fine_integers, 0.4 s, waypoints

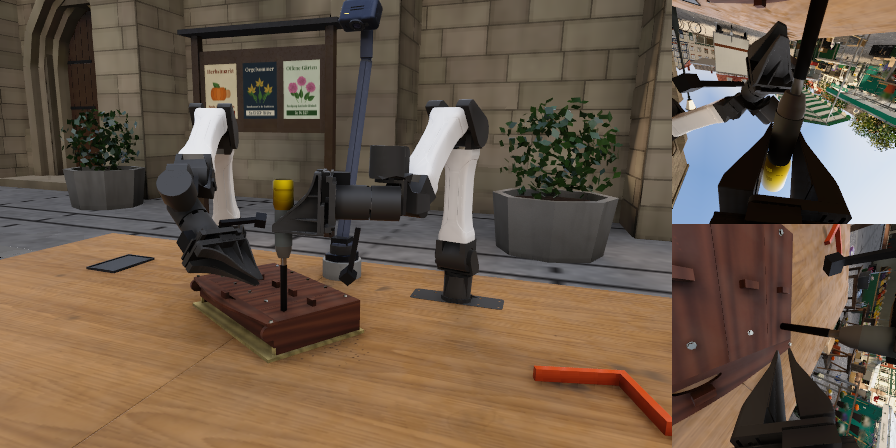R 423 2 115, 25 75 -62, 12 61 78, 12. L 430 57 212, 35 -94 2, 94 35 1, 29. Camera 1119 433 368, -91 -37 -19, -38 93 1
42252,206,11517,3233,26616,12794,1187,43005,5732,21153,9358,13386,-9432,2896

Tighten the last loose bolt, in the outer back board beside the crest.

42248,204,11505,3232,26628,12790,1189,42997,5720,21152,9366,13380,-9429,2433
